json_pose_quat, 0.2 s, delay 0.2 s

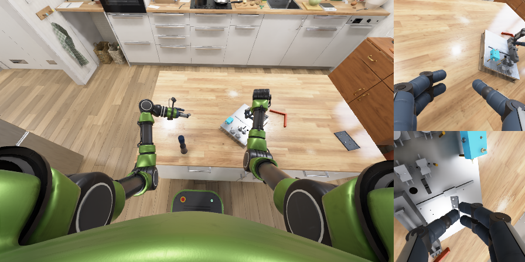R 659 -332 144, 44 9 -90, 73 55 41, 0, tips 0 -7 145, 12 7 146, -12 7 147. L 602 94 222, 50 -57 -65, -56 -79 26, 40, tips 0 29 146, 12 -28 146, -12 -28 147. Base. Camera 101 2 876, 50 2 -87, 4 -100 0
{"right": {"position": [0.659, -0.332, 0.144], "rotation": [0.177, 0.452, 0.863, 0.143], "gripper": 0.000, "thumb": [0.000, -0.007, 0.145], "index": [0.012, 0.007, 0.146], "middle": [-0.012, 0.007, 0.147]}, "left": {"position": [0.602, 0.094, 0.222], "rotation": [0.237, 0.881, -0.226, 0.343], "gripper": 0.040, "thumb": [0.000, 0.029, 0.146], "index": [0.012, -0.028, 0.146], "middle": [-0.012, -0.028, 0.147]}, "base": [0.000, 0.000, 0.000]}

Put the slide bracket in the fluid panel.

{"right": {"position": [0.668, -0.381, 0.114], "rotation": [0.107, 0.385, 0.917, -0.021], "thumb": [0.000, -0.001, 0.143], "index": [0.012, 0.001, 0.144], "middle": [-0.012, 0.002, 0.145]}, "left": {"position": [0.602, 0.094, 0.221]}}
